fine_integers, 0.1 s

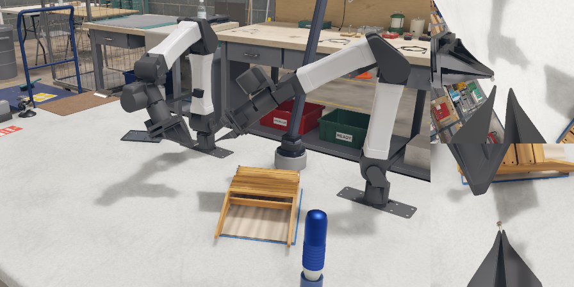R 299 -146 136, -2 53 -85, 85 45 27, 1. L 254 -96 152, 55 -60 -58, -11 63 -77, 16. Camera 1151 657 618, -71 -59 -38, -64 77 -2
29854,-14589,13588,-13428,-24240,-6864,147,25362,-9608,15205,-4753,23857,-10772,1610

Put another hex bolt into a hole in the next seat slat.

28861,-13367,13848,-12776,-24359,-6926,0,25362,-9608,15204,-4752,23845,-10785,1610
